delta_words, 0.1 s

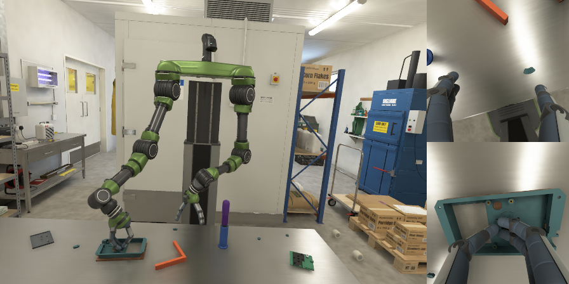R -362 639 920, 8 100 1, -99 8 -14, 0, tips 0 -8 144, 12 8 146, -12 8 146. L -89 615 1127, 0 94 -34, -92 13 37, 126, tips 0 75 146, 12 -74 147, -12 -74 147. Base. Camera 1433, 1 17 99, 100 -6 0

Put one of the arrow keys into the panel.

R down 1 open 4t500496501i500503500m500503500 Lt500501500 B500500500
